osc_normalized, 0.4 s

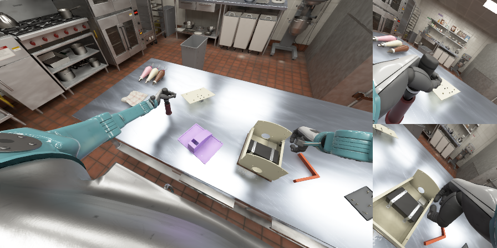R 519 -262 204, 0 0 -100, 100 0 0, 2, tips 18 34 106, 18 60 108, 6 43 74. L 646 369 152, 61 -75 -24, -78 -62 -5, 0, tips 15 -44 122, 21 -48 125, 5 -41 121. Base. Head 25 53. Camera 111 32 673, 55 26 -80, 43 -91 0

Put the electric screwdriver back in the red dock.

[0.000, 0.000, 0.000, 0.000, 0.000, 0.000, 0.95, 0.000, 0.000, 0.000, 0.000, 0.000, 0.000, 0.000, 0.000, 0.000, 0.002, 0.002, -0.054, 0.000, 0.000, 0.000, 1.00, 0.000, 0.000, 0.000, 0.000, 0.000, 0.000, 0.000, 0.000, 0.000, 0.000, 0.000, 0.000, 0.000, 0.000]
